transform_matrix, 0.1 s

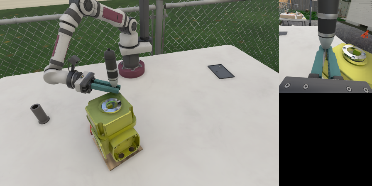R 418 -122 206, 40 90 -16, 91 -40 2, 10. Camera 866 -125 561, -74 15 -65, 22 97 -4
matrix: 0.049 0.915 0.401 0.418 0.151 -0.404 0.902 -0.122 0.987 0.017 -0.158 0.206; gripper: 0.010

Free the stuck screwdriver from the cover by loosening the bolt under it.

matrix: 0.062 0.915 0.399 0.417 0.139 -0.403 0.904 -0.121 0.988 -0.001 -0.152 0.207; gripper: 0.025
